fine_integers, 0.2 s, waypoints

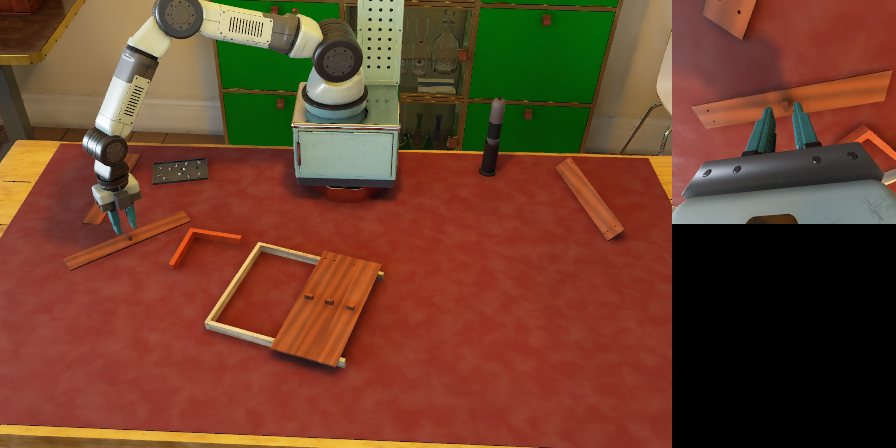R 265 -521 49, 1 0 -100, -62 78 -1, 27. Camera 1525 58 1129, -77 -4 -64, -5 100 -1
26460,-52131,4872,-10292,29601,-119,2678

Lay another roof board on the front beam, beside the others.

26443,-51911,3650,-10293,29602,-109,1984
